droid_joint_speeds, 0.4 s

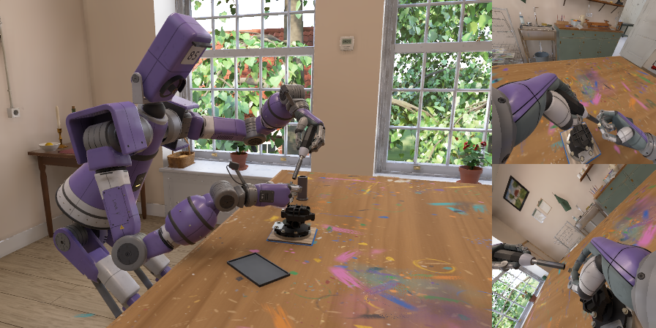R joints 47 12 -21 118 32 -41 76, 556 34 926, 25 96 -10, 97 -25 0, 0, tips 18 40 106, 19 54 107, 7 45 63, -10 43 55. L joints 105 47 -44 100 84 -76 55, 577 114 1033, -12 -61 -78, -99 10 8, 21, tips 16 -29 124, 23 -67 125, 5 -62 125, -10 -43 56. Torso joints 316. Base. Camera 816 -1068 1256, -34 91 -22, 94 34 -1

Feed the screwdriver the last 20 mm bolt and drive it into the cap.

[0.00, 0.00, 0.00, 0.00, 0.00, 0.00, 0.00, 1.00, 0.000, 0.000, 0.000, 0.000, 0.000, 0.000, 0.000, 0.000, 0.000, 0.000, 0.000, 0.000, 0.00, 0.00, 0.00, 0.00, 0.00, 0.00, 0.00, 0.94, 0.000, 0.000, 0.000, 0.000, 0.000, 0.000, 0.000, 0.000, 0.000, 0.000, 0.000, 0.000, 0.000, 0.000, 0.000, 0.000]
